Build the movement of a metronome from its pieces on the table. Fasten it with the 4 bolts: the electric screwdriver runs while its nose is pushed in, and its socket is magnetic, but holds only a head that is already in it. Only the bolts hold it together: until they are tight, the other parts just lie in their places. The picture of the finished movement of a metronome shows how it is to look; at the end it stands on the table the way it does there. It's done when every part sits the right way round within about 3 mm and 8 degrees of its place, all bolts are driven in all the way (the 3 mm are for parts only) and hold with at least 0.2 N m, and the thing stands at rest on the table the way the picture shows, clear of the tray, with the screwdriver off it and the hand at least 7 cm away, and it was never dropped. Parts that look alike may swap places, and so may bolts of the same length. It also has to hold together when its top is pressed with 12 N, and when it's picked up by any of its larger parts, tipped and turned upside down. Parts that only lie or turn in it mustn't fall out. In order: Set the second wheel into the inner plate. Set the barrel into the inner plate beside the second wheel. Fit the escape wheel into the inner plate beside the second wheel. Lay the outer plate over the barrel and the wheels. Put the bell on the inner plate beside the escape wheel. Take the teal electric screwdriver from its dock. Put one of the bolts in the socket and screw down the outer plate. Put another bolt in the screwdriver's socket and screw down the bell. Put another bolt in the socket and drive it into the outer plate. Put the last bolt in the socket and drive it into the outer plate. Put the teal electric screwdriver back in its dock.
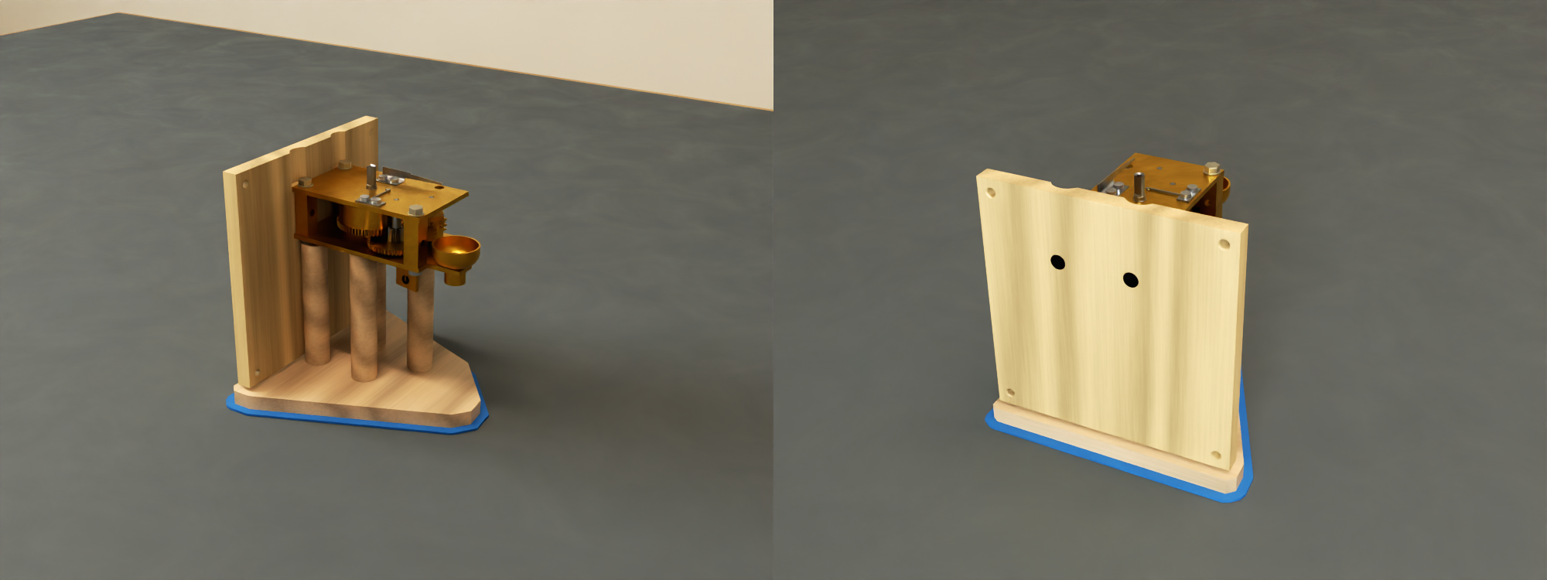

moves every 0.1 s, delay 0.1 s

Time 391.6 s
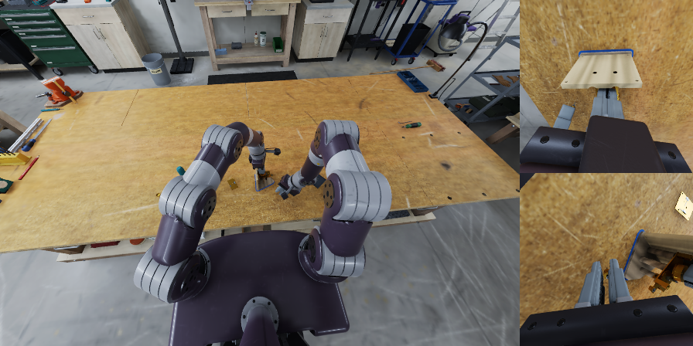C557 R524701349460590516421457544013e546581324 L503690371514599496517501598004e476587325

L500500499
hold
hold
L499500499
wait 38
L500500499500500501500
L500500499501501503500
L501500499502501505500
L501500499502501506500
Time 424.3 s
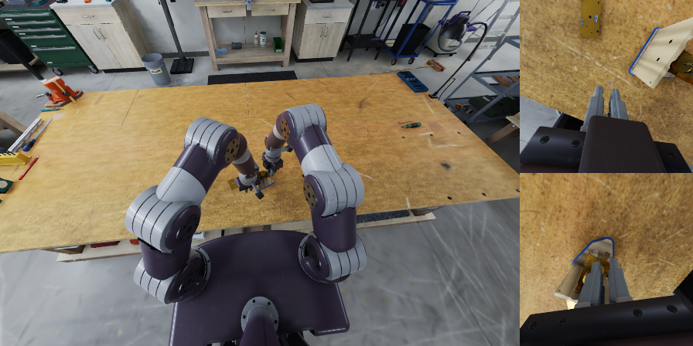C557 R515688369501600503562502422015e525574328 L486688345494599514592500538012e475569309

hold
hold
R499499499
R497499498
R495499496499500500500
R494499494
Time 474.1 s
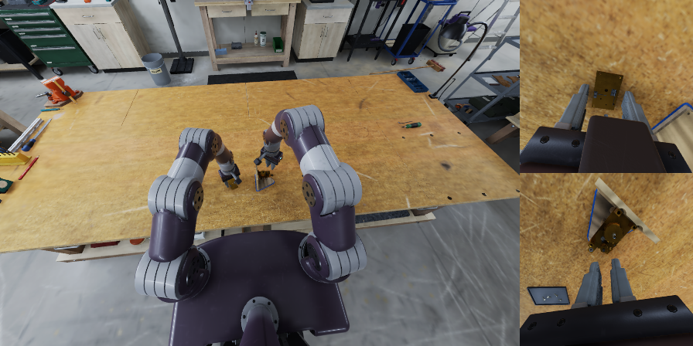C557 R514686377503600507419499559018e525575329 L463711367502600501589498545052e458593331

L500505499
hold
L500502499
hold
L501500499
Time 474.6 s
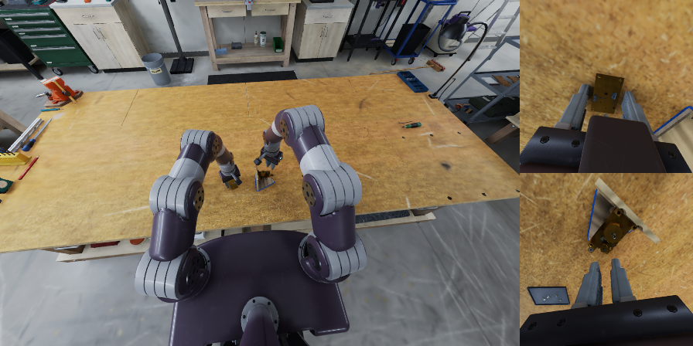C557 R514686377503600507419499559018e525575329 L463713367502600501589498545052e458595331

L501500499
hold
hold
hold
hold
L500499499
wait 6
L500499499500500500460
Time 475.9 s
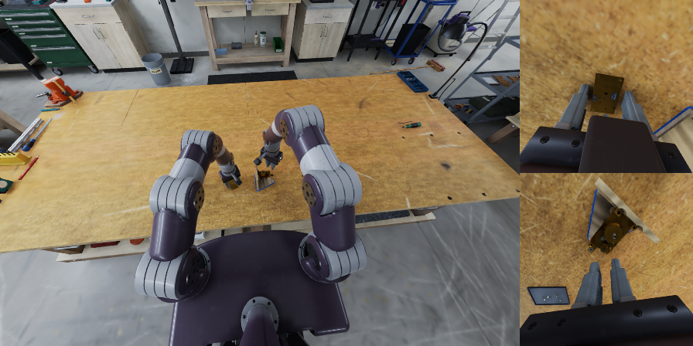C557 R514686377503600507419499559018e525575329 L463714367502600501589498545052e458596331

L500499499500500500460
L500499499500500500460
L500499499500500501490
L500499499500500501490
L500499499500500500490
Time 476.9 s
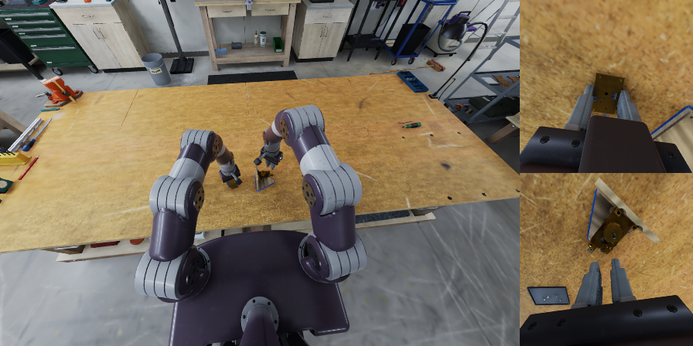C557 R514686376503600507419499559018e525575329 L463712367501600501589498545038e458595331

L500485499
L499487499
L499492499
hold
hold
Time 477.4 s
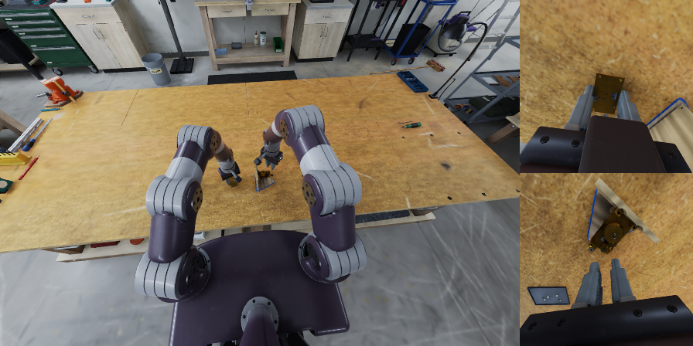C557 R514686377503600507419499559018e525576329 L463707367501600501589498545038e458590330

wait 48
R500498499
R500495499
R500490498500502500500
R501485497501505501500
R503484495501512502494
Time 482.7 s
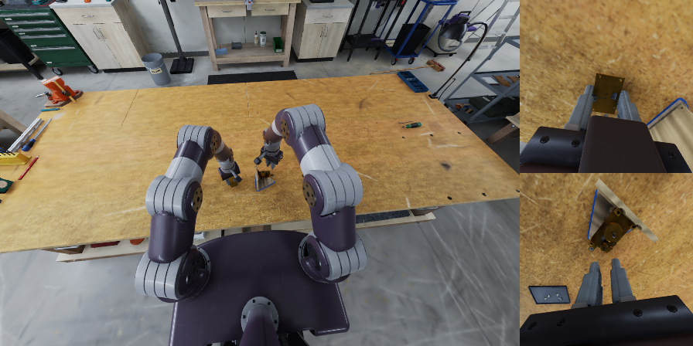C557 R514684376503600507420499559018e525574328 L463707367501600501589499545038e458590330

R507486492502521504500
R510489489502531506500
R512494486502539508500
R512497485502543509500
R513498483502545510500
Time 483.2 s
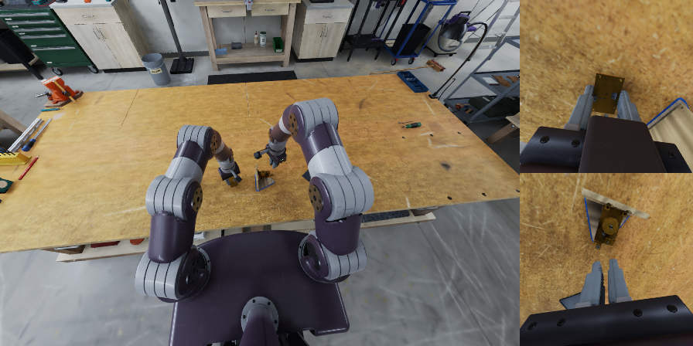C557 R518678372498599510452490587012e529567323 L463707367501600501589499545038e458590330

R514499483501545510500 L501497499500499500500
R514500483500546511500 L502493500500497500500
R512502485500545512500 L506486500500492500500
R510505488500544512500 L510476501500486500500
R508510492499543513500 L517467502500479500500
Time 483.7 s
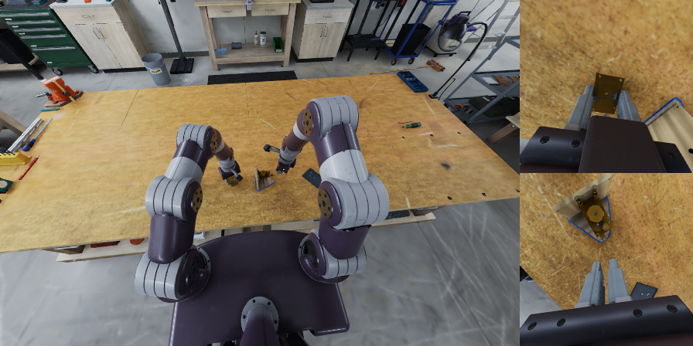C557 R525678364490598517534487593012e536562318 L464704367501600501587499550038e458588329

R505515494498543514500 L524460503499473500500
R502519497497542514500 L530457503499470500500
R500521498497540515500 L535459502499469499500
R499522499496541515500 L540466503499469499500
R499522498496541516500 L545476504499470500500
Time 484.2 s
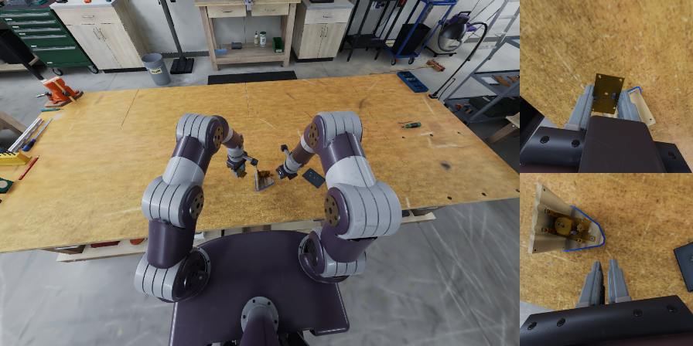C557 R527687362482595524590506543012e539570315 L477685369500600501555499584038e465575323

R499520499495537516500 L547485506499472500500
R500517499496533515500 L549493507500473499500
R500512500496526511500 L545500506500475499500
R499508499498517507500 L535507504500480499500
R498504499499510504500 L522512502501485499500
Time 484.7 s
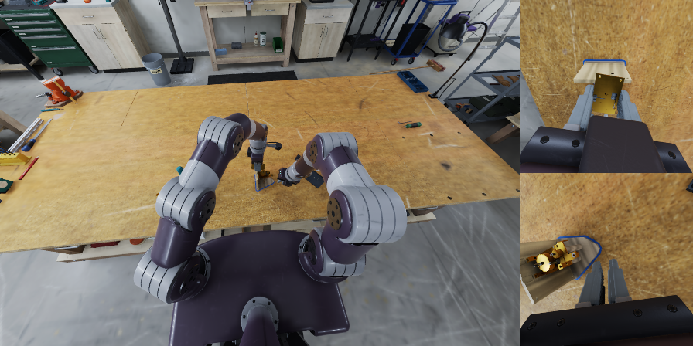C557 R527697362475592530593532481012e542582313 L500679372500600499508501600038e478579321

R499501499500504502500 L509515500501492500500
L502513498501496500500
L499509498
R499499499 L499504498
hold
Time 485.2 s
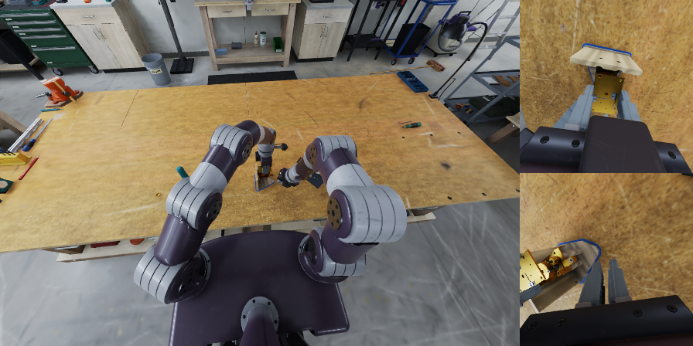C557 R527699361474591531589535472012e542583313 L506685372500600500493500600038e482585323

hold
hold
hold
hold
L499499499
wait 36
L499499497500501500500
L498500496
L499502497
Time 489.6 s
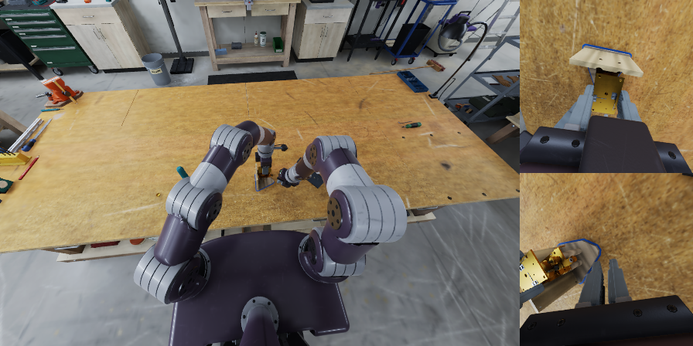C557 R527699361474591531589535472012e542583313 L506686372500600500493500600038e482585323

L499503499
L499503499
L498501499
L498501498
L498501498
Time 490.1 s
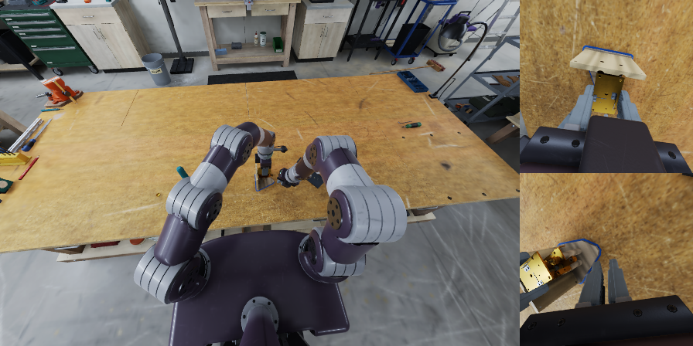C557 R527699361474591531589535472012e542583313 L506687371500600500494500600038e482586323

L498501498
hold
L499501498
L500502498
L499503498
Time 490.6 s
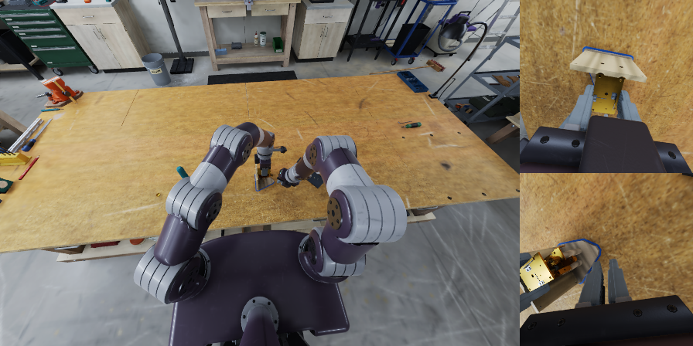C557 R527699362474591531589535472012e542583313 L505688371500600500494500600038e482586323

L499504498
L499506498
L499507498
L499499499
hold
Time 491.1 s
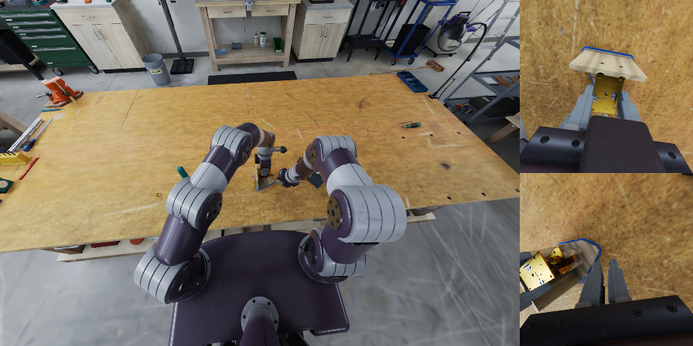C557 R527699362474591532589535472012e542583314 L506688372500600501494499600039e482586323

hold
hold
hold
hold
hold
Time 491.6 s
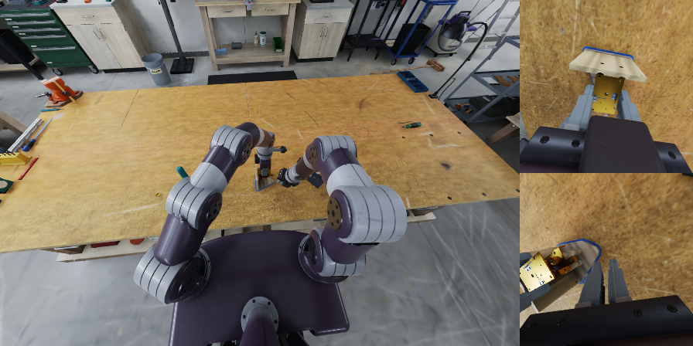C557 R527699361474591531589535472012e542583313 L505688371500600500494500600038e482586323

hold
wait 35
L499499498
L499498497
hold
L499498499
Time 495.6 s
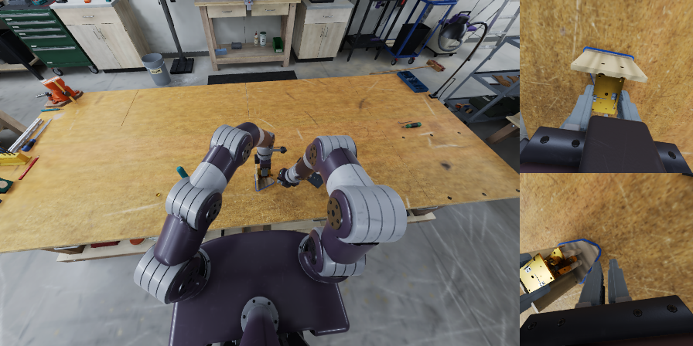C557 R527699361474591531589535472012e542583313 L505688371500600500494500600038e482585323

hold
hold
hold
L500498499
hold
hold
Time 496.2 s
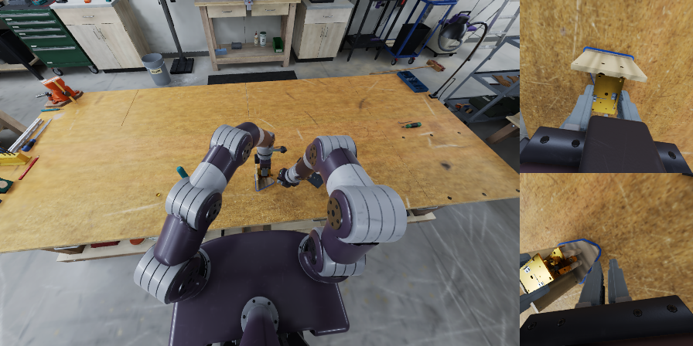C557 R527699361474591531589535472012e542583313 L505687371500600500494500600038e482585323

L499499499
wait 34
L499499499500500499500
hold
L498499500499500498500
hold
L499500500500500498500
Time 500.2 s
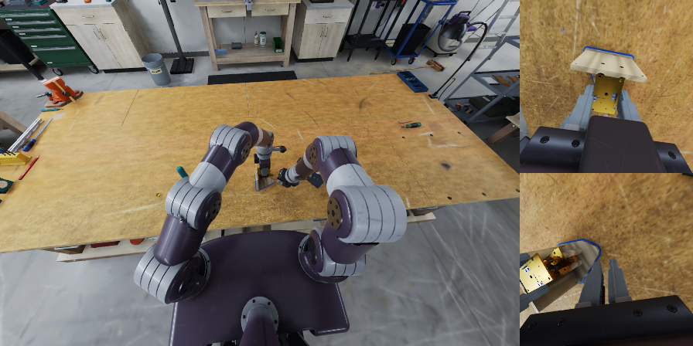C557 R527699361474591531589535472012e542583313 L505687371502600499494501600038e481585323

L499500499
L499501498
L499501498
L499502499
L499502499
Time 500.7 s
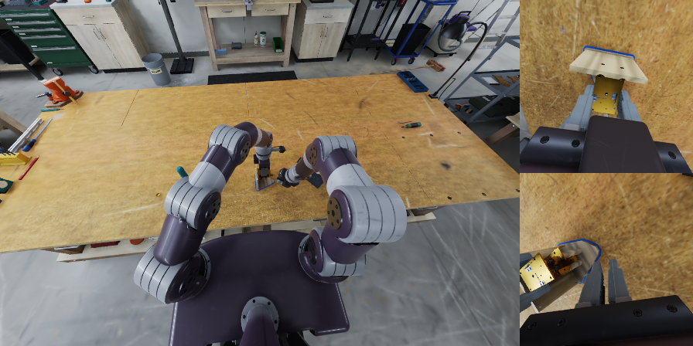C557 R526699361474591531589535472012e542583313 L505688371503600499494501600038e480585323

L499502499
L499502499
L499502500
L499502500
hold
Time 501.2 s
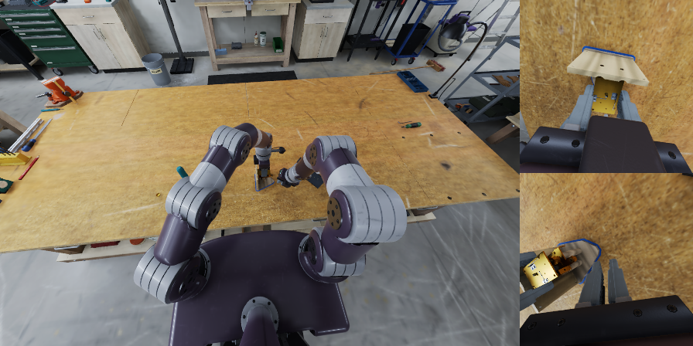C557 R527699361474591531589535472012e542583313 L505690371503600499494501600038e481587324

L499500499
L499500499
hold
L499500499
L499500499
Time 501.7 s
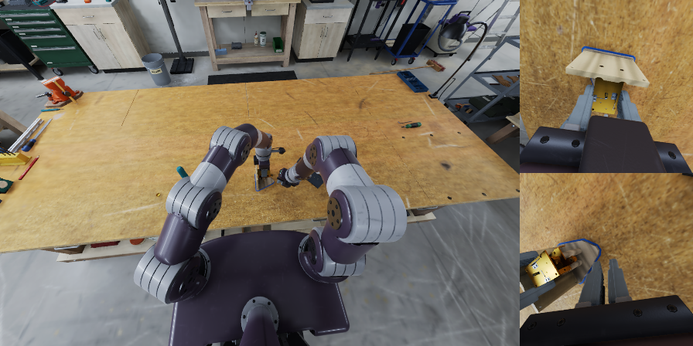C557 R527699361474591531589535472012e542583313 L505691371503600499494501600038e481587324

hold
L498500498
hold
L498501498
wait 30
L499502498500500500514
L499502498500500500510
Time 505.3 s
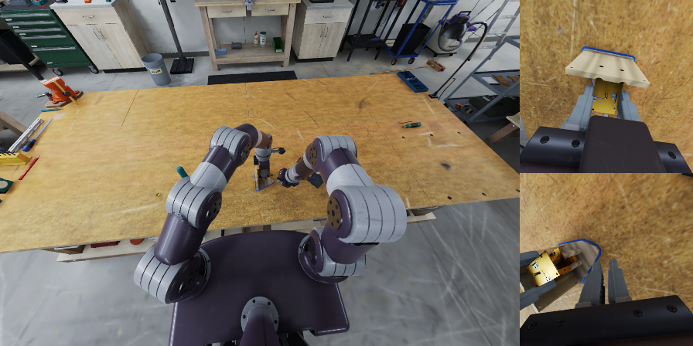C557 R526699362474591531589535472012e542583313 L505691371503600500494501600038e480588324

L499501499
hold
hold
L500497499
L500495499
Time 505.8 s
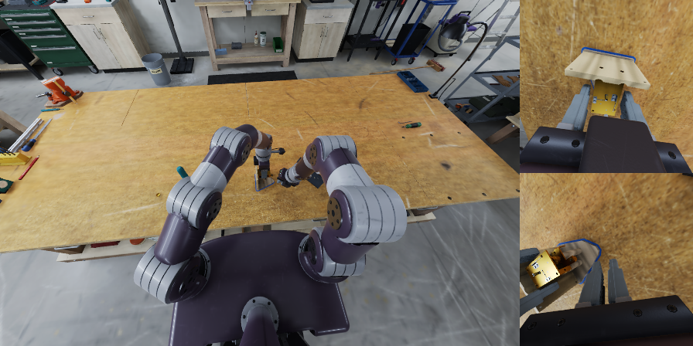C557 R527699361474591531589535472012e542583313 L505691371503600499494501600048e481588324

L499492499
L499490498
L499487499
L499485499
L499483500
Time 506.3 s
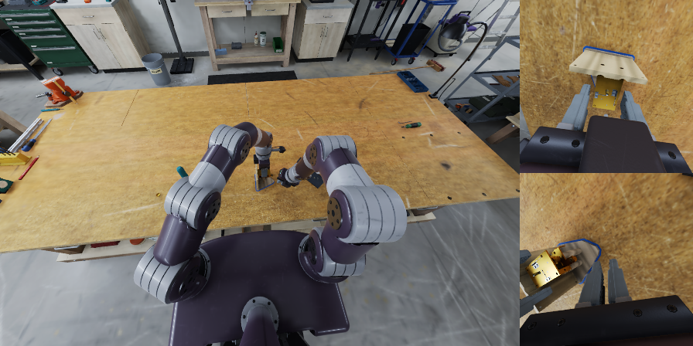C557 R527699361474591531589535472012e542583313 L505688371503600500494501600048e480585323

L499486499
L499491499
hold
L500499499
L500499499
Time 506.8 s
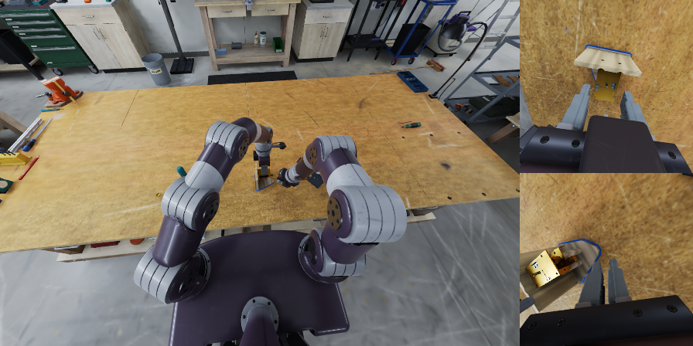C557 R527699362474591531589535472012e542583313 L505682371503600500494501600048e480581322

hold
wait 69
L499498499
L498496498
L493492495500499500500
L486490491500498500500
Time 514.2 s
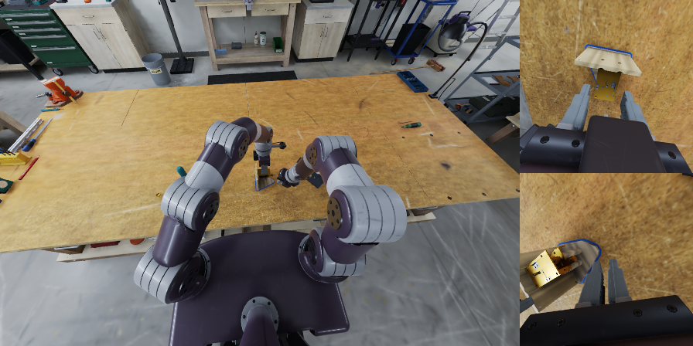C557 R527699361474591531589535472012e542583313 L505682371503600500494501600048e480581322

L477487486500497500481
L467487481500495500500
L459487477500494500500
L454488475500493501500
L451489474499491501500
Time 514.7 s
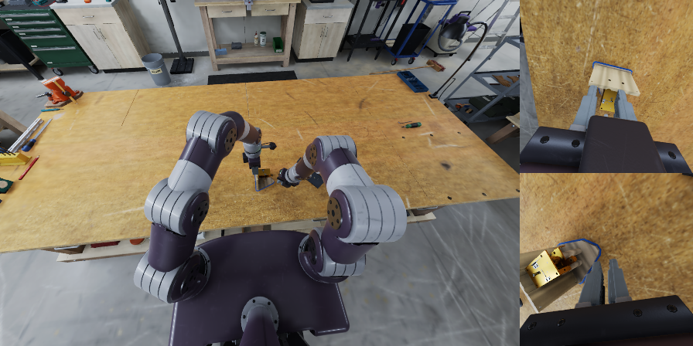C557 R527699361474591531589535472012e542583313 L492676364503600500487500599029e472569317

L450491474499490501500
L449493476499489501500
L449494480500489501500
L448496484500487501500
L447498486499486501500
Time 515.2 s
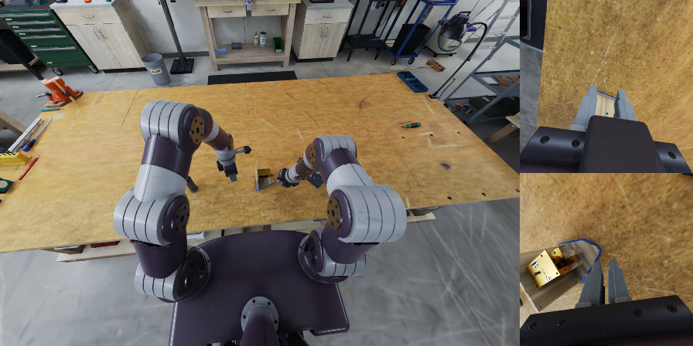C557 R527699362474591531589535472012e542583313 L467672353503600501470500595029e458559311

L446500488499485501500
L447502489499484501500
L447503490500483501500
L445503491500483502500
L445503492500484502500
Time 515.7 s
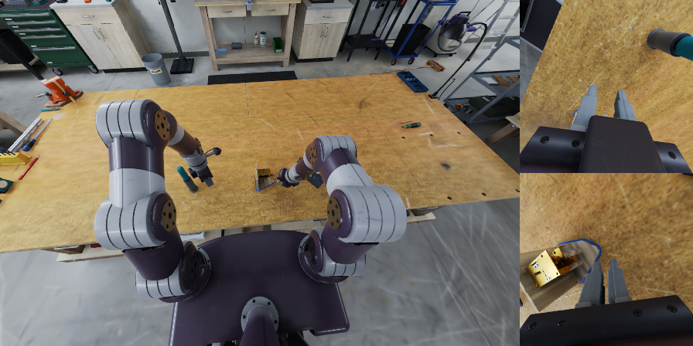C557 R527699362474591531589535472012e542583313 L440672347503600501445501584029e442557308

L447504492499484501500
L449505493499485501500
L449506495500485502500
L449510497500487502500
L449516501500488501500
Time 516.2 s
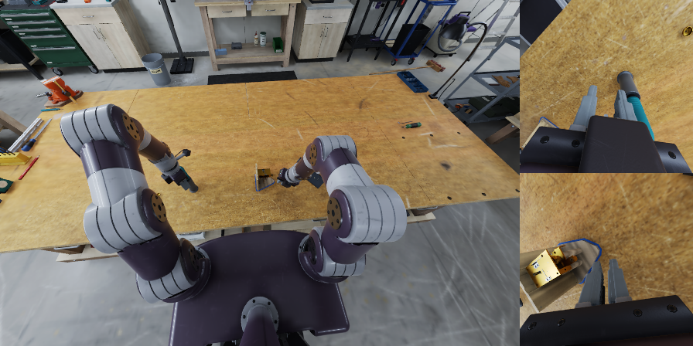C557 R527699362474591531589535472012e543583313 L413675344502600501424501565029e427560308

L450522505500490501500
L451527509500491501500
L452528510500492502500
L452527510500492502500
L455526509500493502500
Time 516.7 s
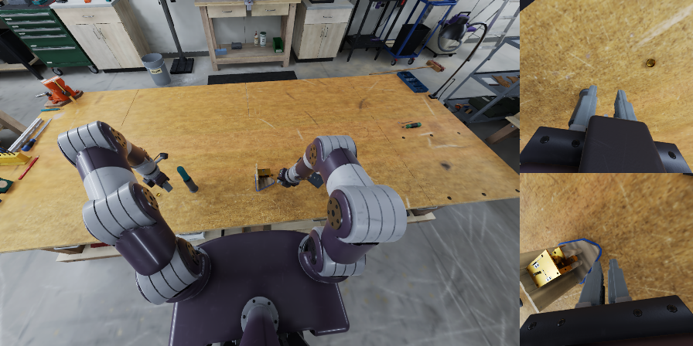C557 R527699362474591532590535472012e543583313 L388687347502600500414501551029e411574312

L459527509500494501500
L466525509501496501500
L473521506501497501500
L482515503501498502500
L491509501
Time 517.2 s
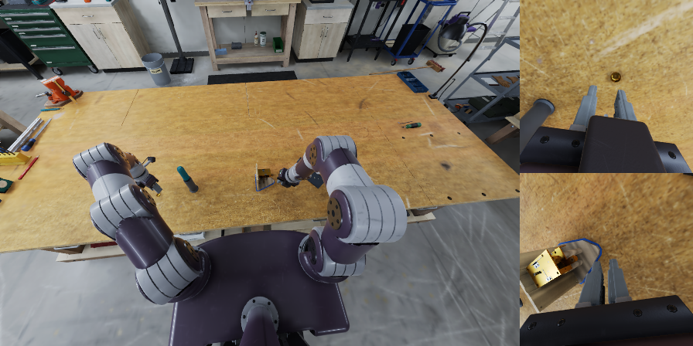C557 R527699361474591532590535472012e543583313 L369700352502600500409502542029e400593314

L497504501
L500501500
hold
hold
hold
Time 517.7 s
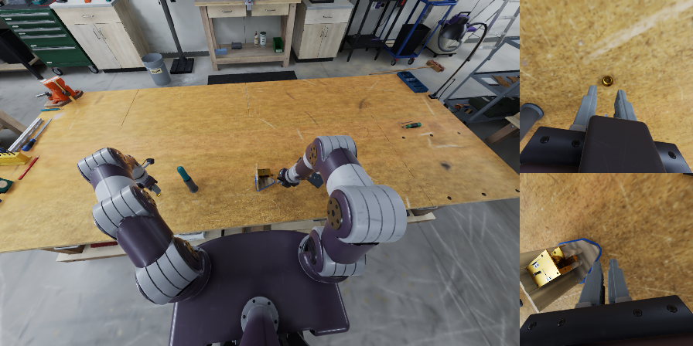C557 R527699362474591531590535472012e543583313 L366703353500600500409500542029e399597314

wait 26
L500500499
L500502499499500499500
L500506499
L500510499
L501514499
L501517499500500499500
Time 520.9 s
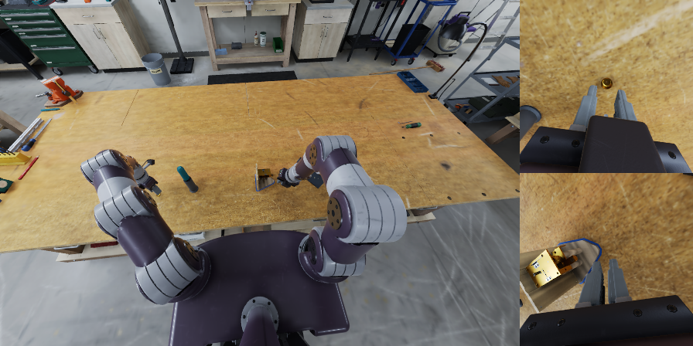C557 R527699362474591531590535472012e543583313 L366706353501600499409501542029e398600315

L501515499
L501509499
L501505499
L501503499
L500501499
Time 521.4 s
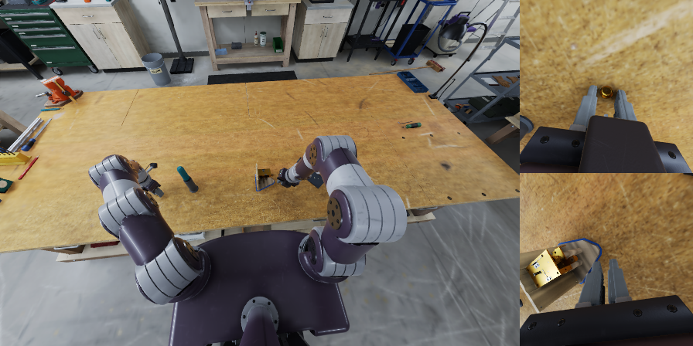C557 R527699362474591531590535472012e543583313 L366713352502600499409502542029e397606315

hold
hold
L501499500500500501496
hold
L501499499500500500496
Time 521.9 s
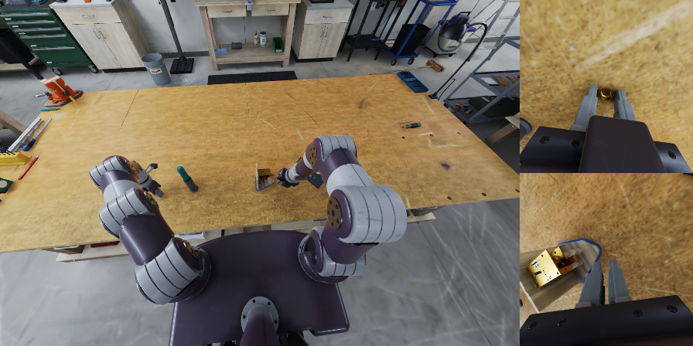C557 R527699362474591531590535472012e543583313 L365713352502600499409502542025e397607315

hold
L501498499500500500496
hold
L501499499500500500496
L501499499
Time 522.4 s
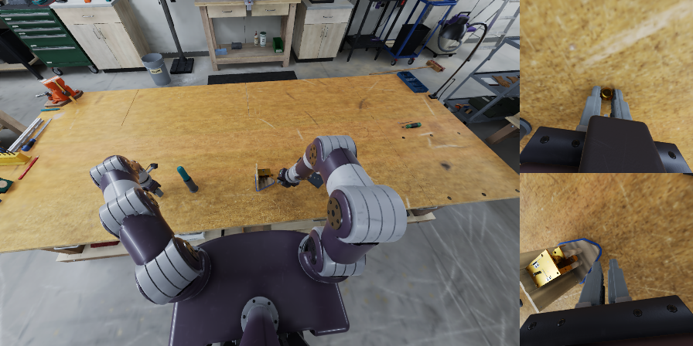C557 R527699362474591531590535472012e543583313 L366713352502600499409502542020e397607315

L501499499500500500496
hold
L501498499
L501496500
L501494499
L501491499
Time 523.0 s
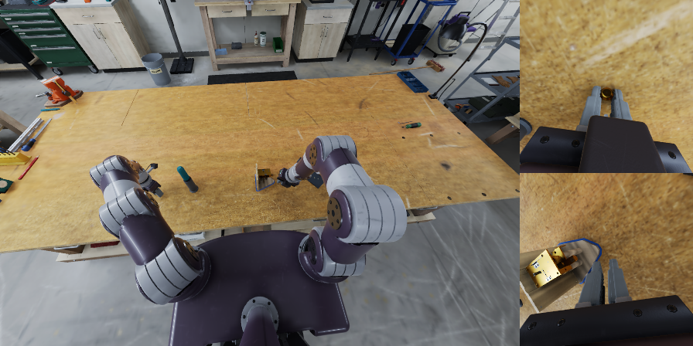C557 R527699362474591531590535472012e543583313 L366713352502600499409502542019e397607315

L501487499
L501485500
L501486500
L501490500
hold
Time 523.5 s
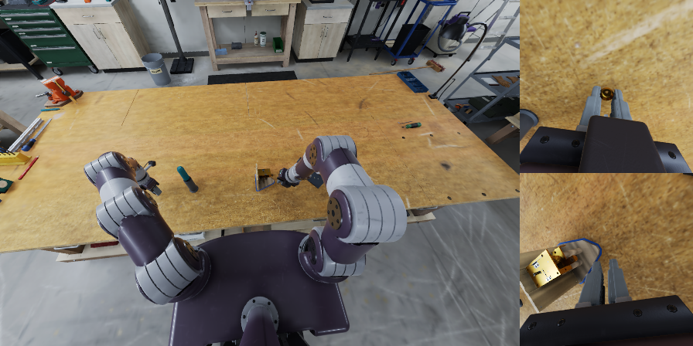C557 R527699362474591531590535472012e543583313 L366707353502600499409502542019e398602315

hold
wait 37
R501499499 L502498499
R501497499 L504495498
R503494498 L509490497500501500500
R507491496499499500500 L516483496500502500500
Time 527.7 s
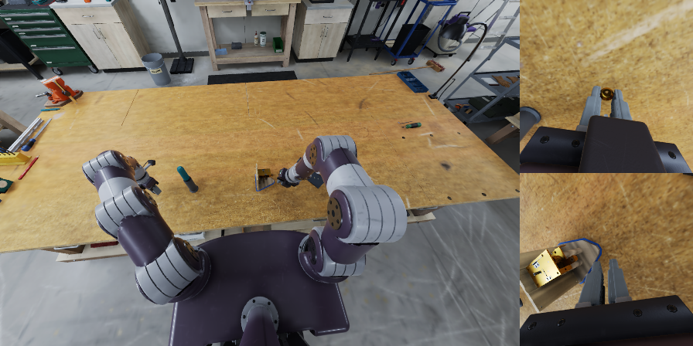C557 R527698361474591531590535472012e543583313 L366706352502600499409502542019e398600315

R512490494498497500500 L525476494500503500500
R518489492497495501500 L534470492500504500500
R522491490496494501500 L541468491499504500500
R526494489496494501500 L544466490499505500500
R524497489496495502500 L545465490499506499500
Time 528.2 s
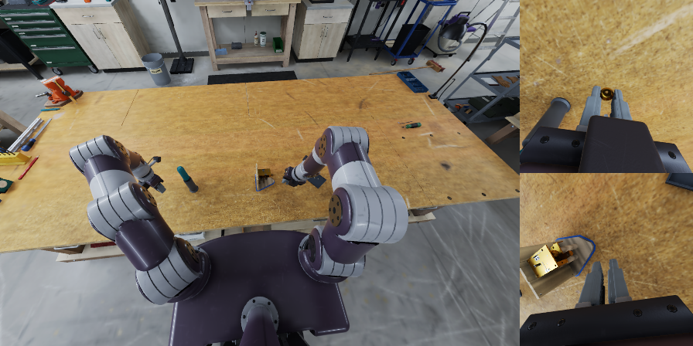C557 R534693359472592527591535477012e548577315 L380694349500600499412501547019e406583314

R518498492497496502500 L544465490499506499500
R511499495498497501500 L544466491499506499500
L544466491499507499500
R501500498 L545469492499509499500
L547477495499510499500
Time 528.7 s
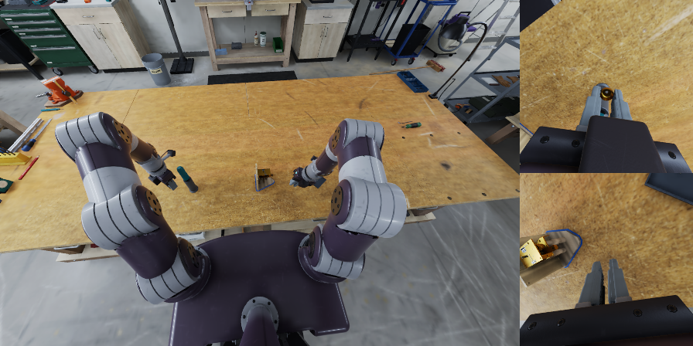C557 R541693355468592520591536481012e555575317 L402677345500600499417501556019e421563308

L550485498499512499500
L552492502499513499500
L554496505499514500500
L556500507500515500500
L558501507500516499500
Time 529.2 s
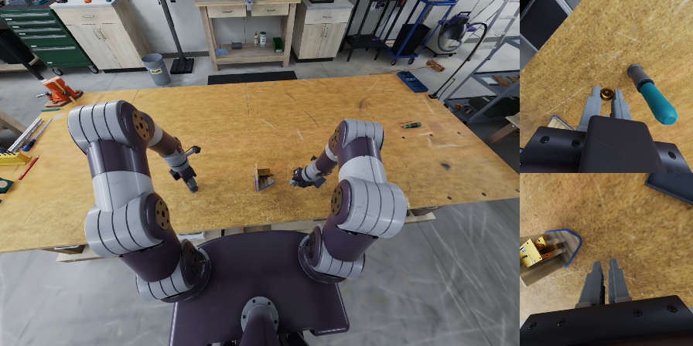C557 R541693355468593520591536481012e554575317 L427670344499600497431501573019e437556306

L558500507500516499500
L557499506500515499500
L555499506500515499500
L552500505500515499500
L550500505500514499500
